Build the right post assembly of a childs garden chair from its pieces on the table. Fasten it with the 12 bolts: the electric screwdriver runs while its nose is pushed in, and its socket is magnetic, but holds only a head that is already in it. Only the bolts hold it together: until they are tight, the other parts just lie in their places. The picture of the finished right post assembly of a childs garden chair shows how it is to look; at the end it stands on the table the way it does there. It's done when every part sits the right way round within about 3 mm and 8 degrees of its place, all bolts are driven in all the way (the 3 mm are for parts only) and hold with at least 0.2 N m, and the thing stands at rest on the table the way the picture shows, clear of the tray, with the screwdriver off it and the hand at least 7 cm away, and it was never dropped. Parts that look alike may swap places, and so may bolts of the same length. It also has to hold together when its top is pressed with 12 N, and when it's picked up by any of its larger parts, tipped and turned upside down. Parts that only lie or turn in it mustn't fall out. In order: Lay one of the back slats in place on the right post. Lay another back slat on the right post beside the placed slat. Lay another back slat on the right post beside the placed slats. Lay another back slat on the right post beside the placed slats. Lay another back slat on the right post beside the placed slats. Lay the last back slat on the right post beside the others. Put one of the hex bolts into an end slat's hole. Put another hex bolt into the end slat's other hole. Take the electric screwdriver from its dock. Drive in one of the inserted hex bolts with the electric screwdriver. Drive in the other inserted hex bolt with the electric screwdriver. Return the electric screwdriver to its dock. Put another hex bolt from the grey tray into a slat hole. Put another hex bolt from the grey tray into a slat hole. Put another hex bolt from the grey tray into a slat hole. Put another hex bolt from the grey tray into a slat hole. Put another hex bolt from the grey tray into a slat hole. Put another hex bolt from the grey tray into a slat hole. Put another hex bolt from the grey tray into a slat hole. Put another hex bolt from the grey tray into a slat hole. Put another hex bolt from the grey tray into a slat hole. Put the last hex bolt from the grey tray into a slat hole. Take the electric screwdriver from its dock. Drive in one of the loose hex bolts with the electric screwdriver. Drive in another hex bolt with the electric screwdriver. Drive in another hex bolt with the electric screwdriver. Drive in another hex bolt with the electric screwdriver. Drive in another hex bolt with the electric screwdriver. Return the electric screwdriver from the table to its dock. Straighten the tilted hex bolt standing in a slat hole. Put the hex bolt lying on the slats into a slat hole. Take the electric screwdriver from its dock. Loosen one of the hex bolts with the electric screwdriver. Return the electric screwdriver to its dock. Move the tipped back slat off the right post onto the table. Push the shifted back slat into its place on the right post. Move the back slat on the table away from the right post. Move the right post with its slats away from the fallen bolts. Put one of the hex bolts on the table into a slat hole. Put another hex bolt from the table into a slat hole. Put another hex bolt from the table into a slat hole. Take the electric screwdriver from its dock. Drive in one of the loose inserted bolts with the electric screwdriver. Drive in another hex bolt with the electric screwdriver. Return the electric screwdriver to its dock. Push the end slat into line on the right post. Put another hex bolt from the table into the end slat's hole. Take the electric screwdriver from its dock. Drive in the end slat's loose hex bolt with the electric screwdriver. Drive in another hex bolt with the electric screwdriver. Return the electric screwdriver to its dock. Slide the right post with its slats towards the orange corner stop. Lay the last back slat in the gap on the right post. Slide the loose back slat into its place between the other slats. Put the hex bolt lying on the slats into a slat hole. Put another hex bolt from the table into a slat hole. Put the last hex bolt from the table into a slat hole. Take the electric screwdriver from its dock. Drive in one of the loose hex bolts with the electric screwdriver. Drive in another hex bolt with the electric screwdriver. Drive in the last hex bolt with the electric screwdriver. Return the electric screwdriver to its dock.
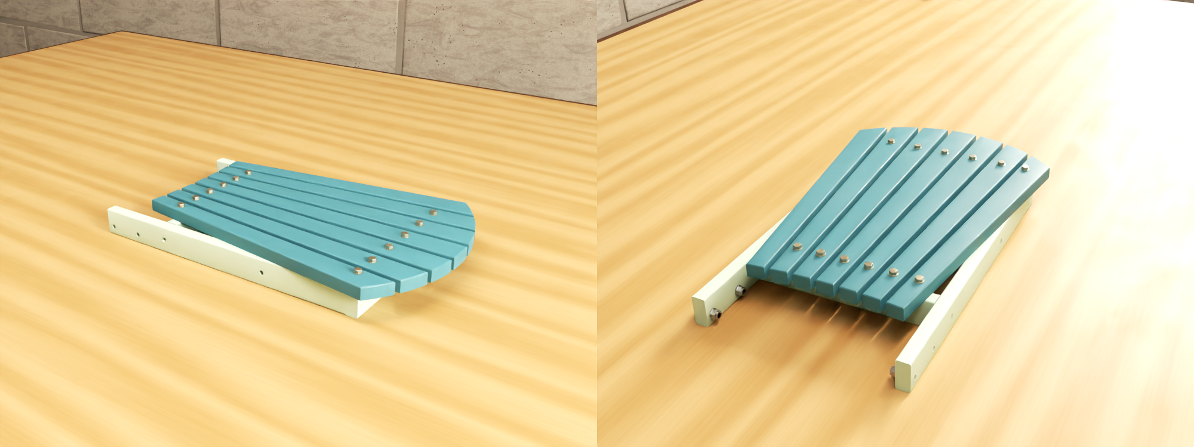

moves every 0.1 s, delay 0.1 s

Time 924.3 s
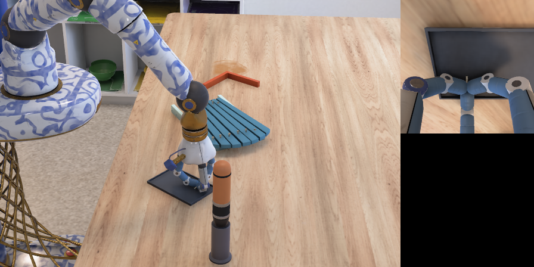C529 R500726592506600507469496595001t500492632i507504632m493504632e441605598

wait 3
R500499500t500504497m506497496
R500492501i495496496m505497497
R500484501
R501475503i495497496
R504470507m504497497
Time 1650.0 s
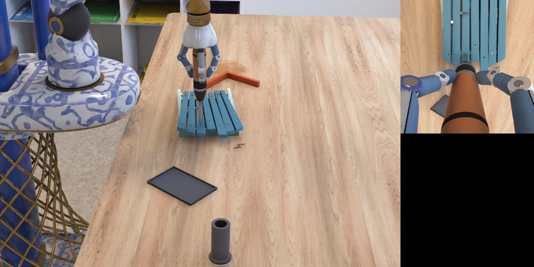C529 R501680656503600506589500455029t500475645i518510644m483513644e437565658

Rt499521490
Rt499521490
Rt499521490
Rt499521490
Rt499521490
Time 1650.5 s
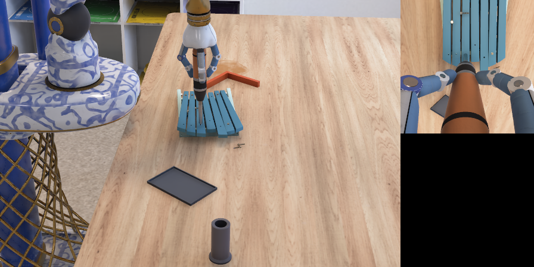C529 R501680656503600506589500455029t500475645i518511644m483513644e437565658

Rt499521490
Rt499521490
Rt499521490
Rt499521490
Rt499521490
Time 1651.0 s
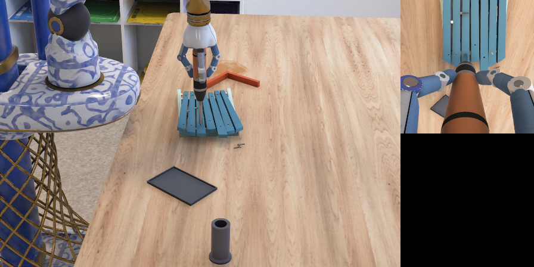C529 R501680656503600506589500455029t500475645i518510644m483513644e437565658

Rt499521490
Rt499521490
Rt499521490
Rt499521490
Rt499521490
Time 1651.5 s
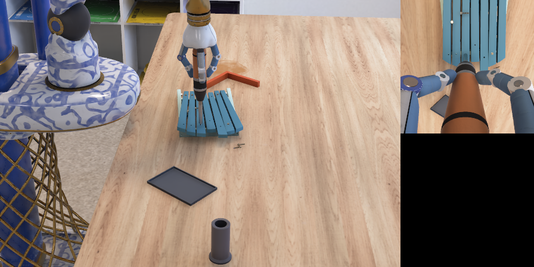C529 R501680656503600506589500455029t500475645i518511644m483513644e437565658

Rt499521490
Rt499521490
Rt499521490
Rt499521490
Rt499521490i480490488
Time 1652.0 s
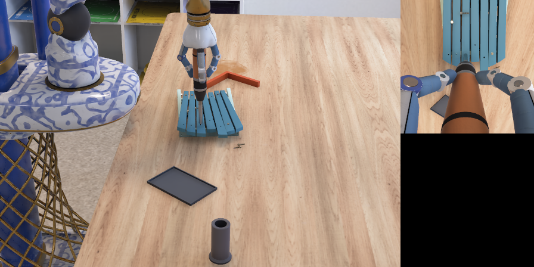C529 R501680656503600506589500455029t500475645i518510644m483513644e437565658

Rt499521490
Rt499521490
Rt499521490
Rt499521490
Rt499521490
